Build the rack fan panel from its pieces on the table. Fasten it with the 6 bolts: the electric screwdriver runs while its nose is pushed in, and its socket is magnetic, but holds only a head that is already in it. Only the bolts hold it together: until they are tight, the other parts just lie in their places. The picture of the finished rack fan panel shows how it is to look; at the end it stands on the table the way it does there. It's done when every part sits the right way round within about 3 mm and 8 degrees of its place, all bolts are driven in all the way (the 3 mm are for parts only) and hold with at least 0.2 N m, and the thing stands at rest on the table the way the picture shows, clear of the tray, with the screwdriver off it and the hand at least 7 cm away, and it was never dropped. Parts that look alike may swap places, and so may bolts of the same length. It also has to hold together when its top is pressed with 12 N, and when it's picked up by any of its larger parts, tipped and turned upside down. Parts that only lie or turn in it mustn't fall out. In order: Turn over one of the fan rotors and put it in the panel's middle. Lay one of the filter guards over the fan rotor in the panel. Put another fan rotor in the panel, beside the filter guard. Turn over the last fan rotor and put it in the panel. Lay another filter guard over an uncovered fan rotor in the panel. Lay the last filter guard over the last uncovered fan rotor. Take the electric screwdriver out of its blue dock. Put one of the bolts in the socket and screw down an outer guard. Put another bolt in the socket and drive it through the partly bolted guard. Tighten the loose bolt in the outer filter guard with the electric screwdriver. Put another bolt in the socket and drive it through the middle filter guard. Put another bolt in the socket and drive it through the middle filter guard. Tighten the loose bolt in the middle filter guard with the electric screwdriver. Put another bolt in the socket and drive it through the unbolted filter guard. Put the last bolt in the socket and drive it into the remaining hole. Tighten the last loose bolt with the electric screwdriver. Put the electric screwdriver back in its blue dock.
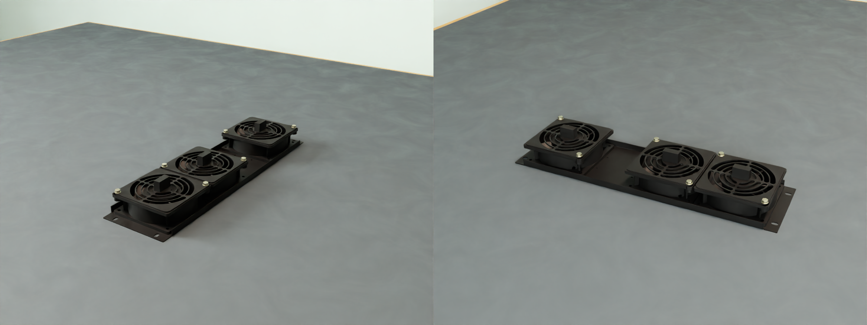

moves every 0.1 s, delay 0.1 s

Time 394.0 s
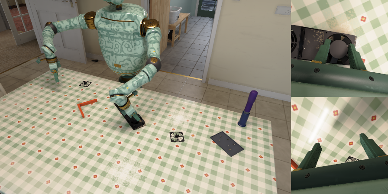C535 R344676556499600500460500592088e326609624 L490692470546586523546499411041e513625508

L502500501
L500500502
L499501502
L499502501
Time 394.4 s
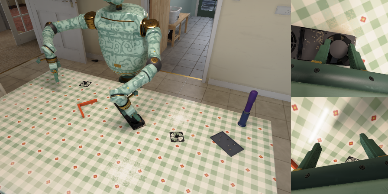C535 R344676556499600500460500592088e326609624 L490692471546586523546499411041e514625508

L501503500
L501504500
L500505500
L500505500
